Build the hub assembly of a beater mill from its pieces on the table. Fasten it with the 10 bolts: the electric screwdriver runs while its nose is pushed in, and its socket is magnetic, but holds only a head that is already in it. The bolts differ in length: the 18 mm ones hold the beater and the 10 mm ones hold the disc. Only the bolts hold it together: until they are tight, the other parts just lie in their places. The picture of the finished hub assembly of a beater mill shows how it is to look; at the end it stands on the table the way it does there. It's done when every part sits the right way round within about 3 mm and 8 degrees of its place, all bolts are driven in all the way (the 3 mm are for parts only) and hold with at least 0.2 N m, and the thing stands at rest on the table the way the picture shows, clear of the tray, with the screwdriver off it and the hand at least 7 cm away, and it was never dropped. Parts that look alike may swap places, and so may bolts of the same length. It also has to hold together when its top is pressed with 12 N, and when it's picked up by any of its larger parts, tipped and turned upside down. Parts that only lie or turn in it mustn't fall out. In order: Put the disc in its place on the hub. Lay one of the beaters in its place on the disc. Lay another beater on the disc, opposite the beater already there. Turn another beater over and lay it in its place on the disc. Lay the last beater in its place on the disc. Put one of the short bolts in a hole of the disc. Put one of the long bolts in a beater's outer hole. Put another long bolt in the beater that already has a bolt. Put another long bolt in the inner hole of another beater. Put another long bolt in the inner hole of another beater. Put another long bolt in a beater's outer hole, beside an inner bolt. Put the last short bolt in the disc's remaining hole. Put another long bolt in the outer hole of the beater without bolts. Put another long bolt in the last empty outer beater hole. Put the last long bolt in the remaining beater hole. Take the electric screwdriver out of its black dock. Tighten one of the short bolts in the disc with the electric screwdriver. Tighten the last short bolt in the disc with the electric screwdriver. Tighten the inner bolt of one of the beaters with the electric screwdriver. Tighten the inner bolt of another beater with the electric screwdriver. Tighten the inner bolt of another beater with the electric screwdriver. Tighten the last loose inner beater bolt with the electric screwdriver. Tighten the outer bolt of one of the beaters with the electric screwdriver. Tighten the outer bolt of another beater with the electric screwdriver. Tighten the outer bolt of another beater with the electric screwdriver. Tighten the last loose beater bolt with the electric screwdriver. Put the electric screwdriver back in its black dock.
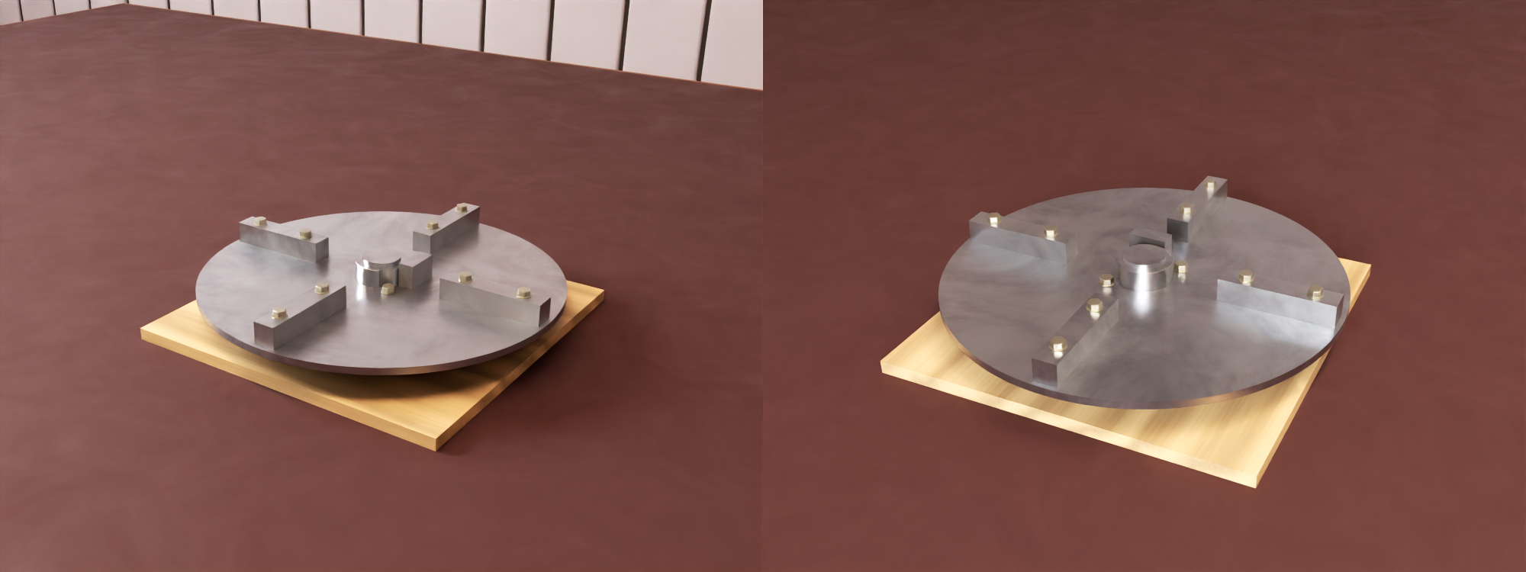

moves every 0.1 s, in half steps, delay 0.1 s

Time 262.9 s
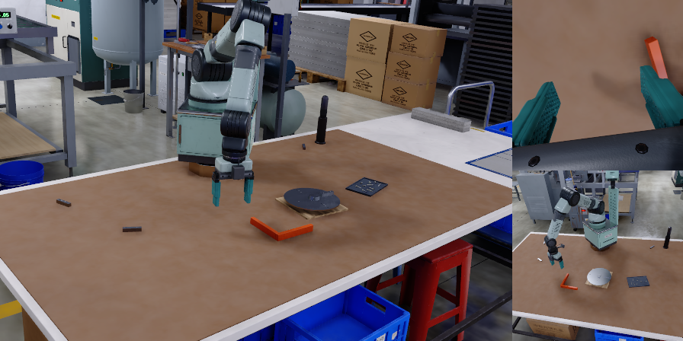C520 R493661626500600500593500537084e500538677

R405500464500508500500
R403500464500506502500
R398500467500506502500
R399502473500506500500
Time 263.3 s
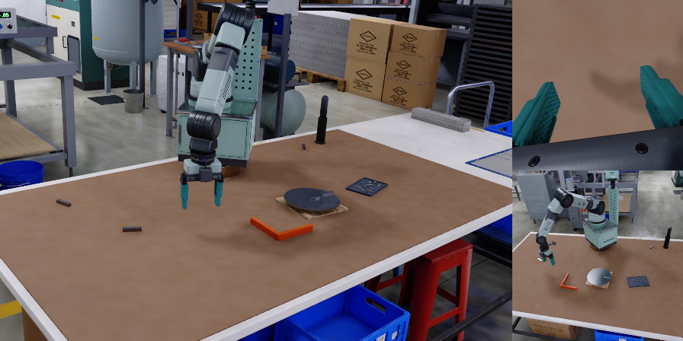C520 R472661618500600500595500532084e489541671

R399500475498506500500
R397504477500506500500
R402510480500506500500
R403520484500506500500
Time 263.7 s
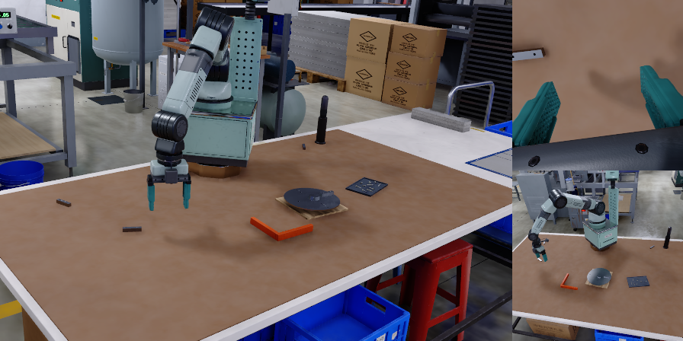C520 R450662613500600501596500528084e475545667

R413528486498506500500
R424534491
R444536493500504500500e470540488
R466532495
